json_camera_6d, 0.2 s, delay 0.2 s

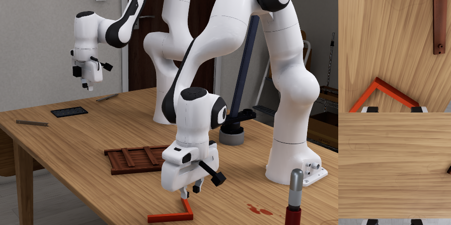R -320 -104 2106, -2 95 30, 56 26 -79, 34. L 60 215 1475, -1 95 31, -68 22 -70, 34. Camera 774, 2 -95 -31
{"right": {"position": [-0.320, -0.104, 2.106], "rotation": [0.828, -0.156, 0.539, 0.561, 0.262, -0.785], "gripper": 0.034}, "left": {"position": [0.060, 0.215, 1.475], "rotation": [0.730, 0.220, -0.647, -0.683, 0.220, -0.696], "gripper": 0.034}}

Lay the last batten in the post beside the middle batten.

{"right": {"position": [-0.320, -0.104, 2.106], "rotation": [0.828, -0.157, 0.539, 0.561, 0.262, -0.785], "gripper": 0.034}, "left": {"position": [0.083, 0.251, 1.390], "rotation": [0.796, 0.198, -0.572, -0.606, 0.237, -0.760], "gripper": 0.034}}
